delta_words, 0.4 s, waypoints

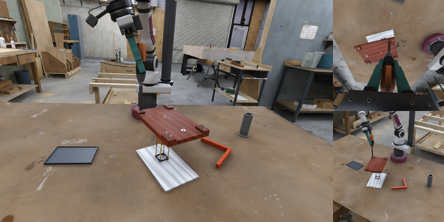R -72 85 539, 35 94 8, -21 0 98, 29. Camera 407, 3 38 92, 100 -7 0

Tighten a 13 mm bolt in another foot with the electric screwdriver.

R up 6 tipaway 0 close 29
